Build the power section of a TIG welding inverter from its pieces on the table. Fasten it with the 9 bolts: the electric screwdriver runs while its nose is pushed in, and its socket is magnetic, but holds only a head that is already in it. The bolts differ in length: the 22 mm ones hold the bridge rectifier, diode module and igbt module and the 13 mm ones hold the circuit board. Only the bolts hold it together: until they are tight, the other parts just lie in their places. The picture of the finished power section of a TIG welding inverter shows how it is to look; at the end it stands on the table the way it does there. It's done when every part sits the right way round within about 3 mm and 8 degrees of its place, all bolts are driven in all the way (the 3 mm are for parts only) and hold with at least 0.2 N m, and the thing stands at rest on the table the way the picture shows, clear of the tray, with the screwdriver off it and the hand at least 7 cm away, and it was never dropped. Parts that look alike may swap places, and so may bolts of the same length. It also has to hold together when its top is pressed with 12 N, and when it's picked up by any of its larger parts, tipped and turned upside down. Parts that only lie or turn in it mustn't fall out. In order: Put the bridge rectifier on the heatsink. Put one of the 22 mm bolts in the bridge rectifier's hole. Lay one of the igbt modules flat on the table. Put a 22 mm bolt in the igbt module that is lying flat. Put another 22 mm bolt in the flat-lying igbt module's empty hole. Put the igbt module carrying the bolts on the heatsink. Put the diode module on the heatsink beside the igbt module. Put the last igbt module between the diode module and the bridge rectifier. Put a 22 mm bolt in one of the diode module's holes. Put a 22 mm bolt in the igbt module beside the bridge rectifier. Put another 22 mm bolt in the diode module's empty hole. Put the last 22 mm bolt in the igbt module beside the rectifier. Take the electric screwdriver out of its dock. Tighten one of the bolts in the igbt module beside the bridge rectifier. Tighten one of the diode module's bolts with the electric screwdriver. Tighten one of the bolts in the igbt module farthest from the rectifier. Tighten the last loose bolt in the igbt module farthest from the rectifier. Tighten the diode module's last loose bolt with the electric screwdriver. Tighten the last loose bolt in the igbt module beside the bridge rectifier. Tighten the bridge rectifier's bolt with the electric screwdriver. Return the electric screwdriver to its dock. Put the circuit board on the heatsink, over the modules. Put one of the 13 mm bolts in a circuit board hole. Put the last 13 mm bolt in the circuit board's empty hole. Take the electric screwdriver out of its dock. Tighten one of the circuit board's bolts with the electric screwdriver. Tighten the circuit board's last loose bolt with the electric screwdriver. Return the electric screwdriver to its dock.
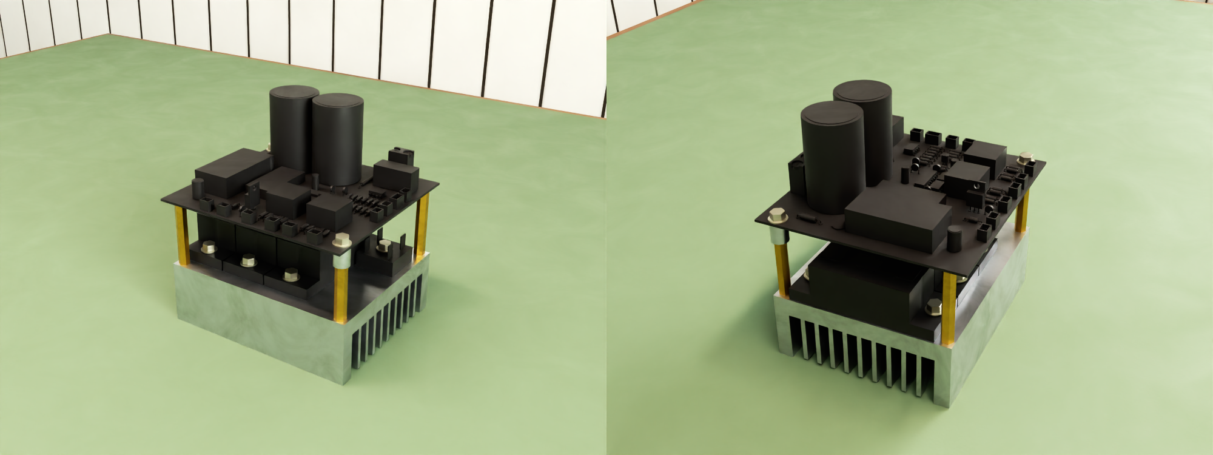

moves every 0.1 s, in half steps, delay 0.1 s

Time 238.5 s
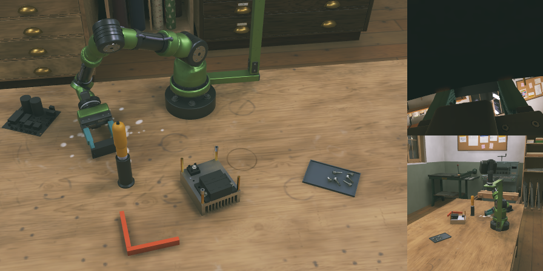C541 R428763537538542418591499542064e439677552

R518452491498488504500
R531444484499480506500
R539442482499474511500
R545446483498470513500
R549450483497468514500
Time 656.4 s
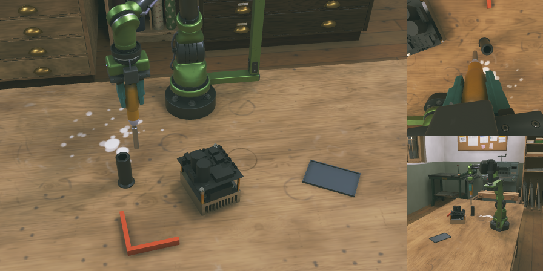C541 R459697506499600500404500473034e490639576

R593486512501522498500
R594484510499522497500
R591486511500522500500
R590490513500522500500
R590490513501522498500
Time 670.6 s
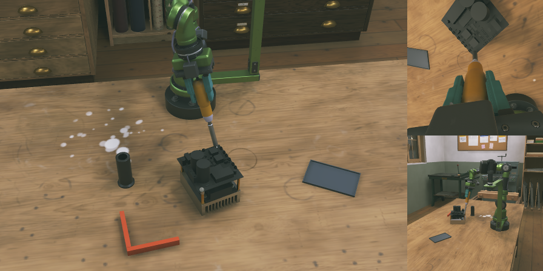C541 R500705520524596488404525513034e483637604

R506504496504500505500
R523500490510500516500
R535498484514500525500
R539500482515500528500
R536500482513500527500
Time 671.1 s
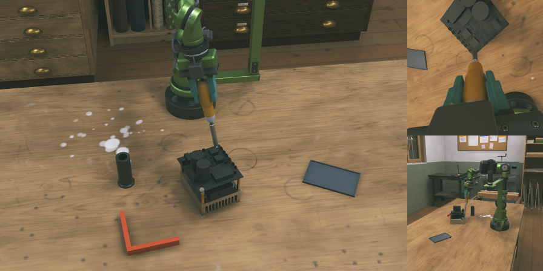C541 R504705518516598492402517514034e486637600

R531502487510500523500
R520502492506500514500
R507500495
hold
R500502500
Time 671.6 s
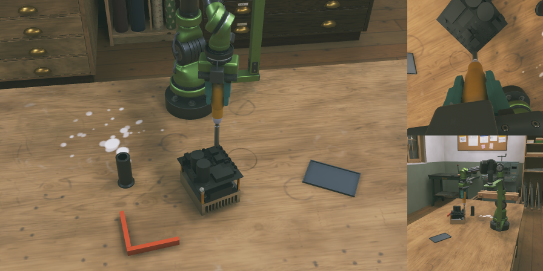C541 R510704515500600500401500514034e492637590

hold
hold
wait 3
R500504500
R500508500
R500508500
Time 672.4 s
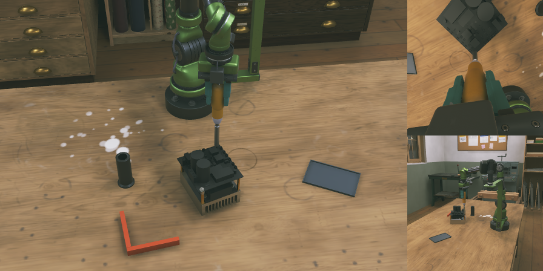C541 R510704515500600500401500514034e492637590

R500508500
R500510500
hold
R500508500
R500510500
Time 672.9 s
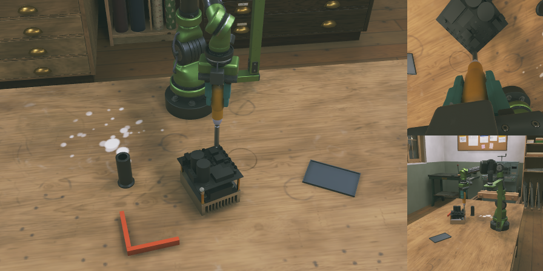C541 R510705515500600500401500514034e492637590

hold
R500510500
R500510500
hold
hold
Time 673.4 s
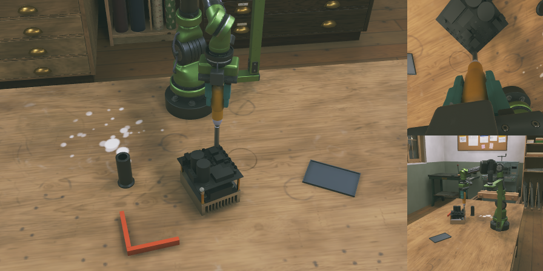C541 R510706515500600500401500514034e492637590

hold
hold
hold
R500510500
R500512500
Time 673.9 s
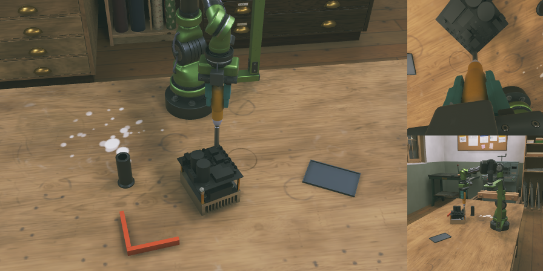C541 R510706515500600500401500514034e492637590

R500512500
R500512500
R500512500
R500512500
R500514500
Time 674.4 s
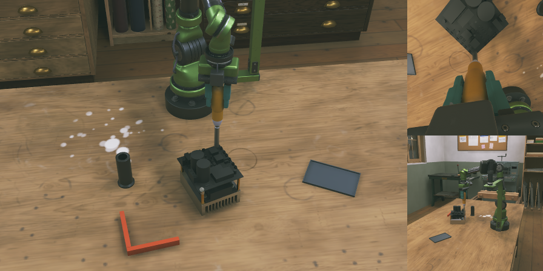C541 R510706515500600500401500514034e492637590

hold
R500512500
hold
hold
hold
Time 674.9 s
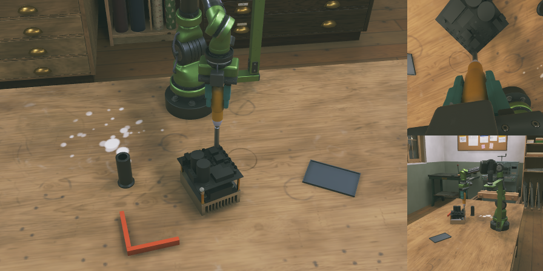C541 R510706515500600500401500514034e492637590

R500512500
hold
hold
R500510500
hold
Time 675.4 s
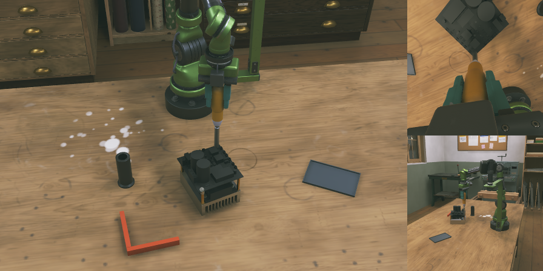C541 R510706515500600500401500514034e492637590

hold
hold
hold
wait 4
R500508500
R500504500
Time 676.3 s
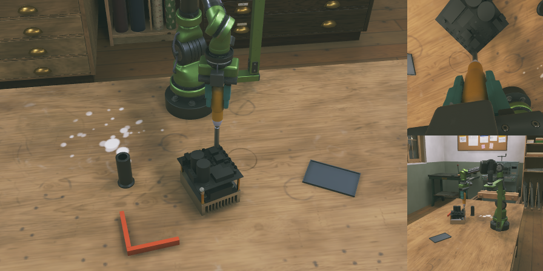C541 R510706515500600500401500514034e492637590

R500494500
R500482500
R499466497499500502500
R500444496
R500430491
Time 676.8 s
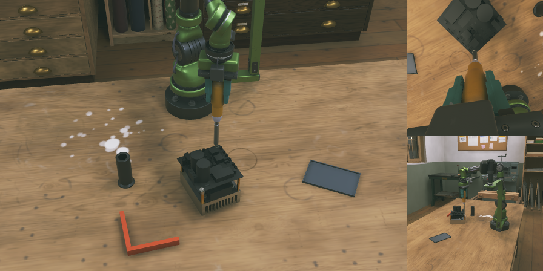C541 R510701515499600500401499514034e492637591

R499418484
R495412475
R491412469
R487418460
R487426451
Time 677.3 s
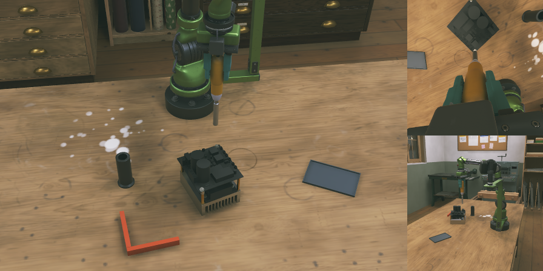C541 R509678509499600500401499514034e495637585

R484440440
R482456430
R481482423
R480506420
R481532427
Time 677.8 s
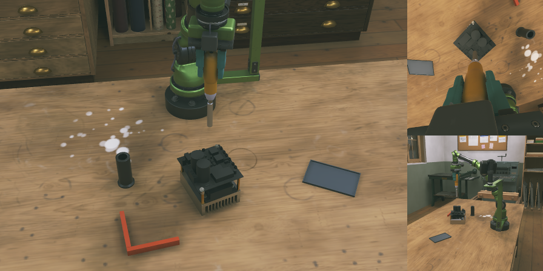C541 R504668491499600500401499514034e501645562

R485554436
R488570449
R491580461
R494578472
R498568479
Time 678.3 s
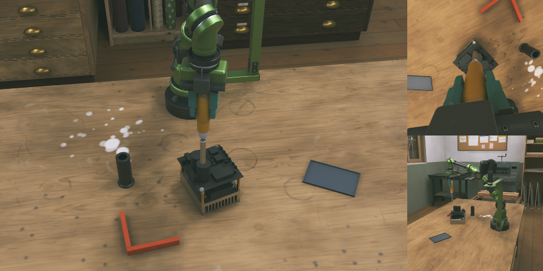C541 R500687475499600500401499514034e500652550

R498550486
R498532490
R500516496
hold
R502498501501500498500
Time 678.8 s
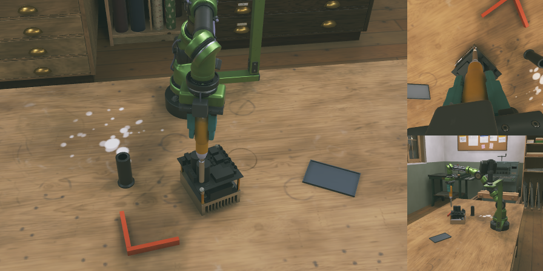C541 R500696473499600500401499514034e501652550

hold
hold
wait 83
R499502502498500499500
R495510504
R496516507
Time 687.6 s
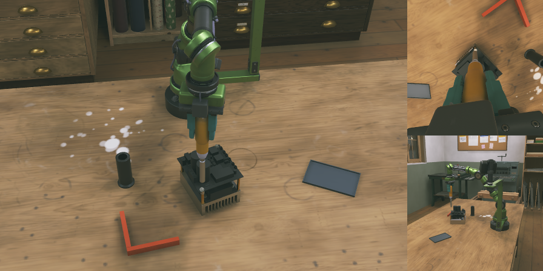C541 R500696473500600500401500514034e500652550

R499522506
R501522503
R500518500
R500514500
R500508500
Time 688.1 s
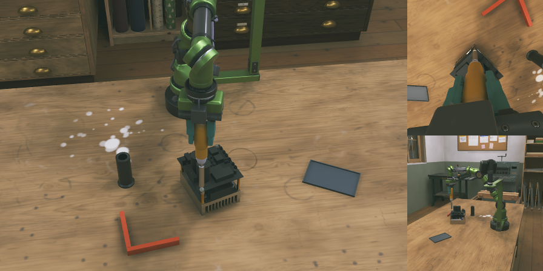C541 R499702474500600500401500514034e500650552

R501504498
R499502497
R498502499
R498502499
R496500495504500497500
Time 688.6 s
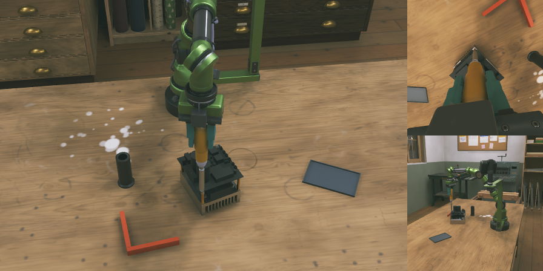C541 R499704474500600500401500514034e500651552

R487500491507500495500
R475500492507500486500
R461504498505500473500
R452508498506500467500
R452512493508500466500
